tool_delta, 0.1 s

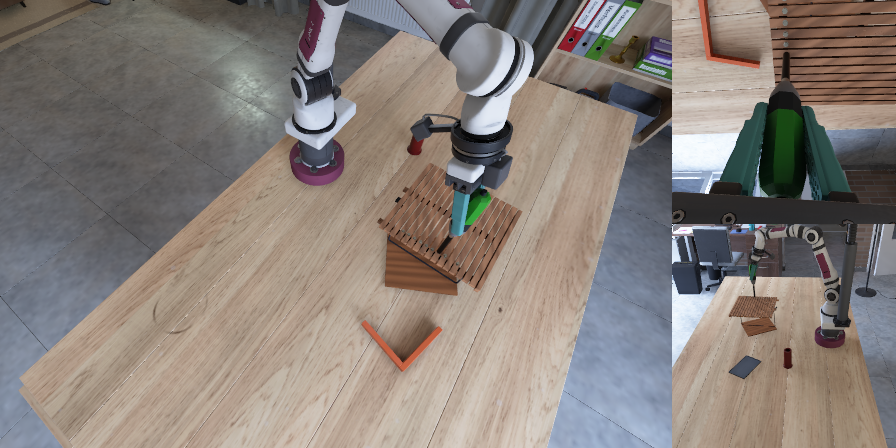R 215 420 249, 20 96 -21, 71 1 71, 31. Camera 725, 0 87 50, 100 0 0

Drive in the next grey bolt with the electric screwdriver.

R500500499500500500470
